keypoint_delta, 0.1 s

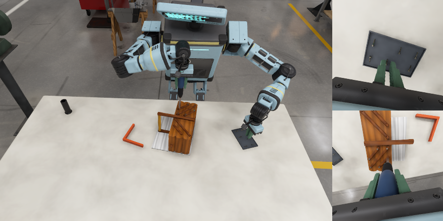R 76 734 901, 0 100 0, -100 0 4, 34. L 483 1022 796, 0 100 1, -32 -1 95, 11. Base. Camera 1823, 0 71 70, 100 0 0

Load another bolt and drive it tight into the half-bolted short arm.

R500503500467500502534500499 L501512501500500498500500498 B500500500
